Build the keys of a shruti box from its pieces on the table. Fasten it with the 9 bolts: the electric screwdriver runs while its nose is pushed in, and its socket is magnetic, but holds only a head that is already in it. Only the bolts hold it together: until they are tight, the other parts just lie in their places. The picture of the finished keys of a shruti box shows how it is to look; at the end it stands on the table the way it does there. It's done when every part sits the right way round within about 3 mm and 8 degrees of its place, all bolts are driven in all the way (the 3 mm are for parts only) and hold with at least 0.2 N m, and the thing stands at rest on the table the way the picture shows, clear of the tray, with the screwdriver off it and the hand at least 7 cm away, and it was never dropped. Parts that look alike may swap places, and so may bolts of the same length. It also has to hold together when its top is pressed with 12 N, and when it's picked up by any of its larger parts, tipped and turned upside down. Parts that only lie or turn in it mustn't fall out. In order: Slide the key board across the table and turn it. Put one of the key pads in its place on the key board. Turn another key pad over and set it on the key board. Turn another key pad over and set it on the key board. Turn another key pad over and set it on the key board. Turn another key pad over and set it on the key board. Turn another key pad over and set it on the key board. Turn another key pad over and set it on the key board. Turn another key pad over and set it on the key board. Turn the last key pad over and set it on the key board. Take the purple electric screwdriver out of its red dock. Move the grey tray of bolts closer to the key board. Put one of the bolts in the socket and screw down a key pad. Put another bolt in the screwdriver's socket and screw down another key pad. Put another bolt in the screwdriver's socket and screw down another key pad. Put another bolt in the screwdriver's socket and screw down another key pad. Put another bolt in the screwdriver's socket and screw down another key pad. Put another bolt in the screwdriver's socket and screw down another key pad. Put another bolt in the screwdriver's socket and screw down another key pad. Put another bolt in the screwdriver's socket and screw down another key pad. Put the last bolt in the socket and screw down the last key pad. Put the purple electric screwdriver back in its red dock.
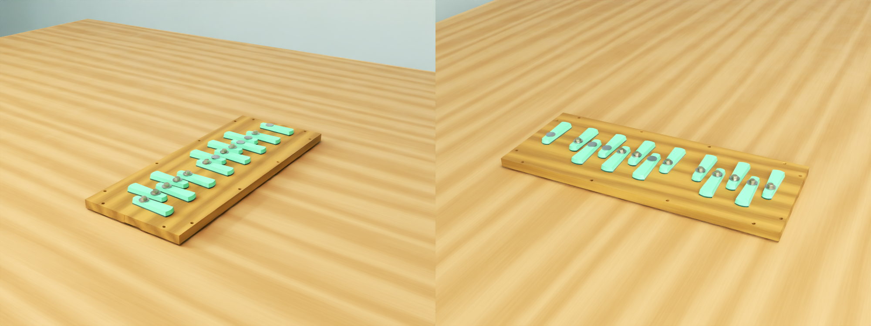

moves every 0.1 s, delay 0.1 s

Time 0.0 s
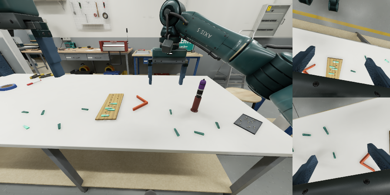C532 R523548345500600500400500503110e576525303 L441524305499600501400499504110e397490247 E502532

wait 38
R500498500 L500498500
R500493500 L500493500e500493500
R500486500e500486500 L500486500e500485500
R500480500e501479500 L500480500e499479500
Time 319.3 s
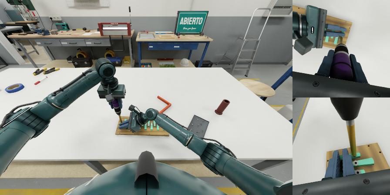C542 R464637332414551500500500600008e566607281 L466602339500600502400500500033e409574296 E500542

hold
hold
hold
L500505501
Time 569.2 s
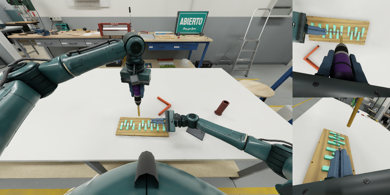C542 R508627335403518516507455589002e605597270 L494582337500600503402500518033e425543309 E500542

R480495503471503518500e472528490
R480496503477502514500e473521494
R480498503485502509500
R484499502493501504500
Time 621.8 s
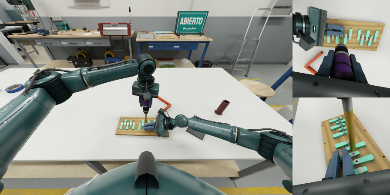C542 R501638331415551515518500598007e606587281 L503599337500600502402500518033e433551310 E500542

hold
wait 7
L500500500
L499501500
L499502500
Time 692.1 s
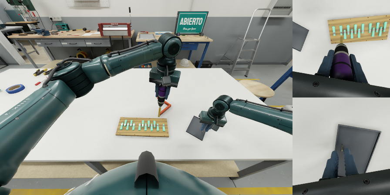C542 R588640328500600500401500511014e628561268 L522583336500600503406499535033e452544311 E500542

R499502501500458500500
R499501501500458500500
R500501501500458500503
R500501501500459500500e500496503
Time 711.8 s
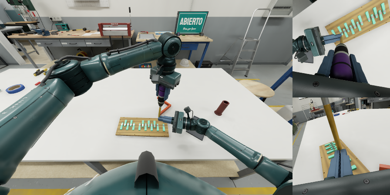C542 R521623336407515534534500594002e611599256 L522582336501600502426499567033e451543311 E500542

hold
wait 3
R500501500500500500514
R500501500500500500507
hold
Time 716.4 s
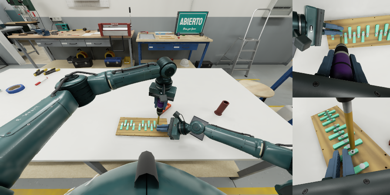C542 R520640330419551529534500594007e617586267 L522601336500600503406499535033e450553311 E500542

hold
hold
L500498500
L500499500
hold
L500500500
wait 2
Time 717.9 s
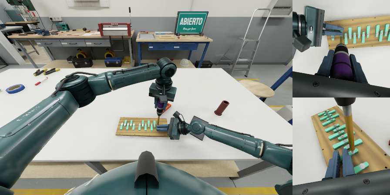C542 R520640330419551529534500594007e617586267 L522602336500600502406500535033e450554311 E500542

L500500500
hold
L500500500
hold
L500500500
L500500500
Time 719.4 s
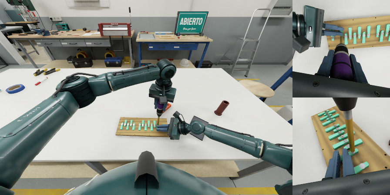C542 R520640330419551529534500594007e617586267 L522603336500600502406500535033e450555311 E500542

hold
hold
Le520566483
hold
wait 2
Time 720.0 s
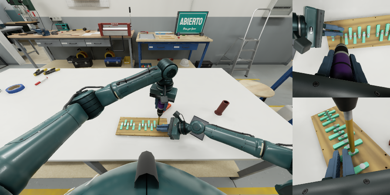C542 R520639330419551529534500594007e617586267 L521602337501600502406500534033e455571307 E500542

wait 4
L500500500
L500502500
L500504500
hold
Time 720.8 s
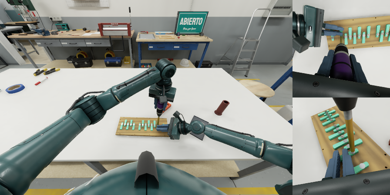C542 R520639330419551529534500594007e617586267 L522603337501600502406500534033e456571307 E500542

L500504500
hold
L500504500
L499505500
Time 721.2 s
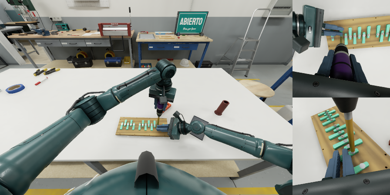C542 R520639330419551529534500594007e617586268 L522603337500600502406500534033e456571307 E500542

hold
hold
L500504501
hold
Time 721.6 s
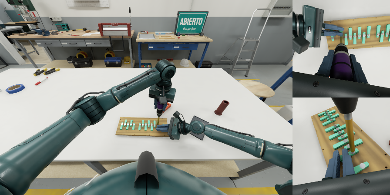C542 R520639330419551529534500594007e617586268 L522603337501600502406500534033e455571307 E500542

hold
L500505500
hold
hold
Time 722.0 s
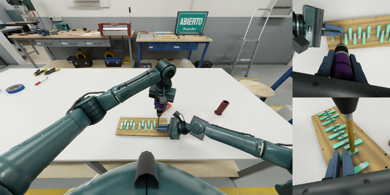C542 R520639330419551529534500594007e617586268 L522603337500600502406500534033e456571307 E500542

hold
hold
hold
L499505500
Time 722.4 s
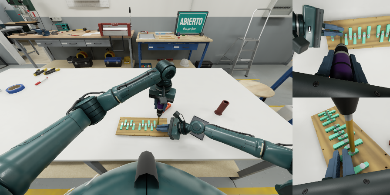C542 R520639330419551529534500594007e617586268 L522604337500600502406500534033e456571307 E500542

hold
hold
hold
L500505501
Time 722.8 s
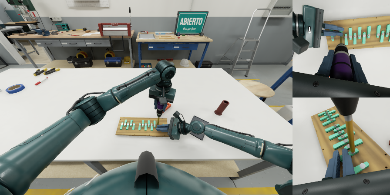C542 R520639330419551529534500594007e617586268 L522604337501600502406500534033e455571307 E500542

hold
hold
hold
hold
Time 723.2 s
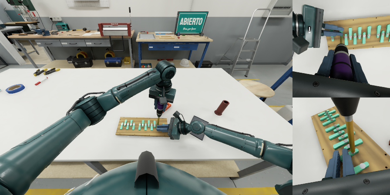C542 R520639330419551529534500594007e617586268 L522604337500600502406500534033e456571307 E500542

hold
L499505500
hold
hold
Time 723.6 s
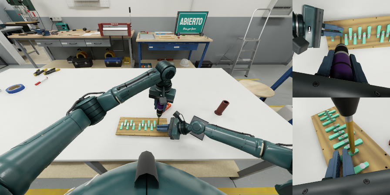C542 R520639330419551529534500594007e617586268 L522604337501600502406500535033e455572307 E500542

hold
L500505501
hold
hold
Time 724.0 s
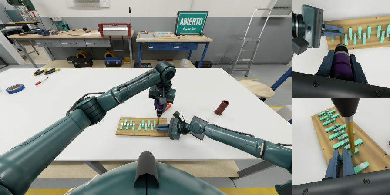C542 R520639330419551529534500594007e617586268 L522604337501600502406500534033e456572307 E500542

hold
hold
hold
L500505500
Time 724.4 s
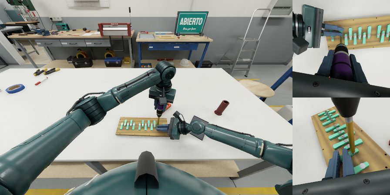C542 R520639330419551529534500594007e617586268 L522604337500600502406500535033e456572307 E500542

hold
hold
hold
hold
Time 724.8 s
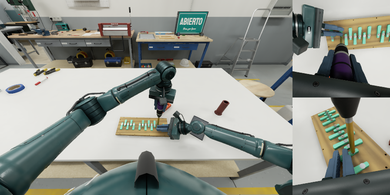C542 R520639330419551529534500594007e617586268 L522604337500600502406500534033e456572307 E500542

L499505501
hold
hold
hold
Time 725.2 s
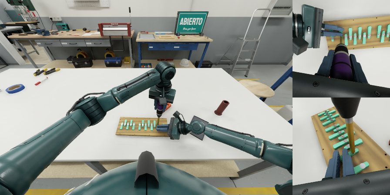C542 R520639330419551529534500594007e617586268 L522605337501600502406500534033e455572306 E500542

hold
hold
hold
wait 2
Le522535480
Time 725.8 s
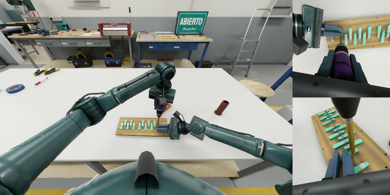C542 R520639330419551529534500594007e617586268 L522605337501600502406500534033e455572307 E500542

hold
L499506500
hold
hold
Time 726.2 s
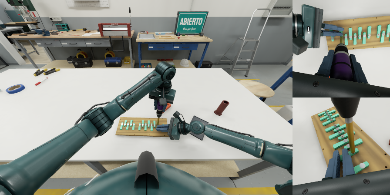C542 R520639330419551529534500594007e617586268 L522605337501600502406500534033e461580302 E500542

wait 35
R500502500
R500503500 L499503500e496498502
L499501500
L499499501e496494503
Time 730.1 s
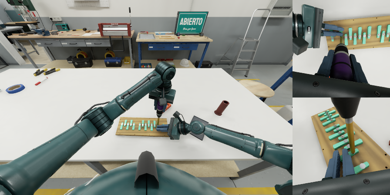C542 R520639331419551529534500594007e617586267 L521604337501600502406500534033e460579302 E500542

L499496500
L499493500e496491505
L499487500e496486507
L499482500e496482508
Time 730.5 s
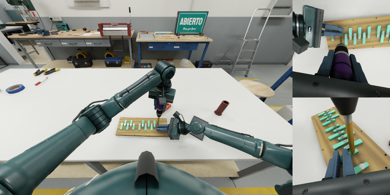C542 R520639330419551529534500594007e617586267 L521602336501600502406500534033e459575304 E500542

R500498500 L500484500e496484507
R500491500 L501488500
R500484501 L501492500e499492503
R500483500
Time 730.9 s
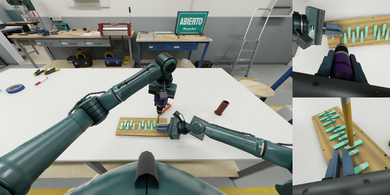C542 R520637330419551529534500594007e618584268 L521596336500600502406500534033e458570306 E500542

R499487500
R499494500
hold
hold
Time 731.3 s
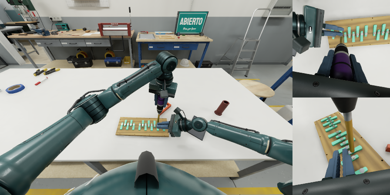C542 R520632330419551529534500594007e619582268 L521596336500600502406500534033e458570307 E500542

hold
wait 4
B500498500
B500495500
B500492500
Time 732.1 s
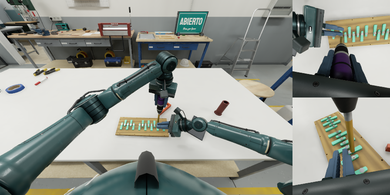C542 R520632330419551529534500594007e619582268 L521596336500600502406500534033e458570307 E500542

B500490500
B500487500
B500484500
B500482500
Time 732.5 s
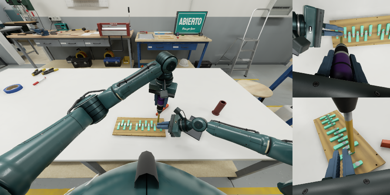C542 R520632330419551529534500594007e619582268 L521596336500600502406500534033e458570307 E500542

B500480500
B500477500
B500474500
B499472500
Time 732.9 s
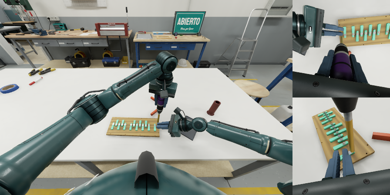C542 R520632330419551529534500594007e619582268 L521596336500600502406500534033e458570307 E500542

B499471500
B500469500
B500467500
B500466499
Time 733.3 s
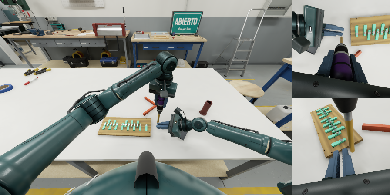C542 R520632330419551529534500594007e619582268 L521596336500600502406500534033e458570307 E500542

B500465499
B500463500
B500462500
B500462500
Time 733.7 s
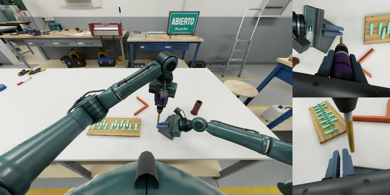C542 R520632330419551529534500594007e619582268 L521596336500600502406500534033e458570307 E500542

B500462500
B499461500
B499461500
B500461500
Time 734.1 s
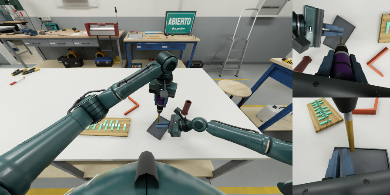C542 R520632330419551529534500594007e619582268 L521596336500600502406500534033e458570307 E500542

B500462500
B500462500
B500463500
B500464500
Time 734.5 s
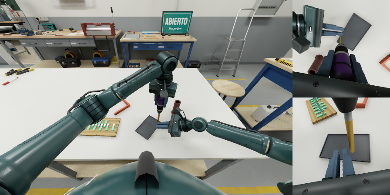C542 R520632330419551529534500594007e617582268 L521596336500600502406500534033e456570307 E500542

B500466500
B499467499
B499468499
B500470500
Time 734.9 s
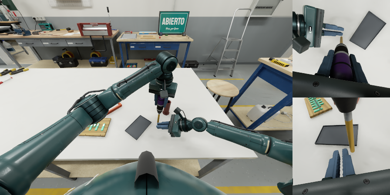C542 R520632330419551529534500594007e619582268 L521596336500600502406500534033e458570307 E500542

B500472500
B500474500
B500476500
B500478500
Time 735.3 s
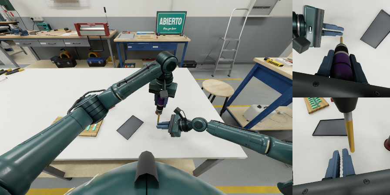C542 R520632330419551529534500594007e618582268 L521596336500600502406500534033e456570307 E500542

B500480500
B500483500
B500486500
B500489500
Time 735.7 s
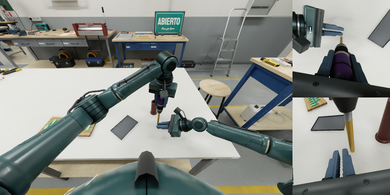C542 R520632330419551529534500594007e619582268 L521596336500600502406500534033e457570307 E500542

B500491500
B500494500
hold
hold
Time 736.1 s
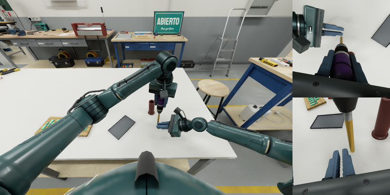C542 R520632330419551529534500594007e619582268 L521596336500600502406500534033e458570307 E500542

hold
hold
hold
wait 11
R501500500500500499533 L500498500
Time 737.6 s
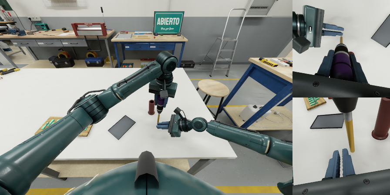C542 R520632330419552529534500594008e619582268 L521596336500600502406500534033e458570307 E500542

R505498500500499496500 L499494502500499500500
R511496500500498491500 L499487503500497500500e498487504
R520494500499496484500 L499478506500495500500e496475508
R527493500499494479500 L498471509500493500500e496468509
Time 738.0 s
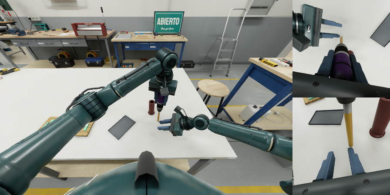C542 R525631330426562526530496595039e621577270 L521591338500600502405500530033e457564308 E500542

R531491500499493476500 L497467510500492500500e496464507
R532489500498492475500 L496467512500492500500e497462505
R533489500497492475500 L495473517500492500500e497464503
R533490500496491475500e497481513 L494482523500492500500e499468501
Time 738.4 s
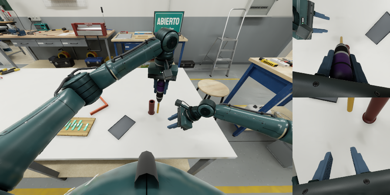C542 R541625330456588516515489598040e623567274 L519576345500600501401500517033e456547311 E500542

R534489500495491476500 L492489529501492500500e501473500
R534487500495491476500e494482514 L490495532501492500500
R534489500494490477500 L490499533501492500500e512488497
R531489501493491480500 L492498531500493500500
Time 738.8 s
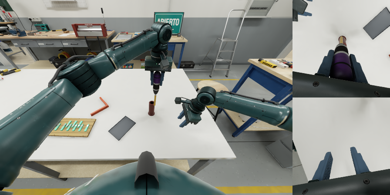C542 R556620331487599505498495600040e621560280 L515574359500600502400500505033e459539310 E500542

R522489501495493485500 L494494522501495500500
R513494499497495490500 L497497512
R506498499498498495500 L498499506501499500500
hold
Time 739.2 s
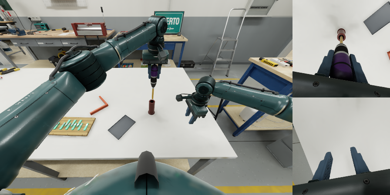C542 R561618331500600500492500600040e619558283 L514574364500600502400500501033e464536309 E500542

L500499500
hold
hold
R500500500
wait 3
L500500500
L499503501
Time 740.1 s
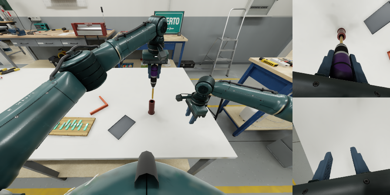C542 R561618331500600500492500600040e619558283 L514574364500600503400500501033e464536309 E500542

L499508502
L499513503
L500519503
L500525501
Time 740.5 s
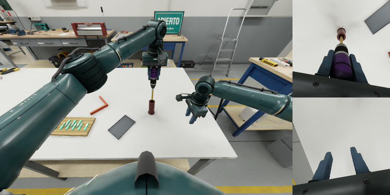C542 R561618331500600500492500600040e619558283 L513578365500600503400500501033e464539309 E500542

L500528500
L500529500
L500529499
L500528500
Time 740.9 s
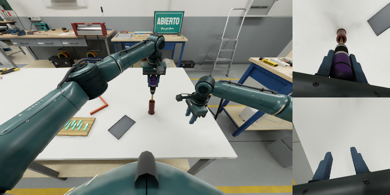C542 R561618331500600500492500600040e619558283 L513591365500600503400500501033e462547310 E500542

L500525500e499510499
L500517500
L500510500500500500500
hold
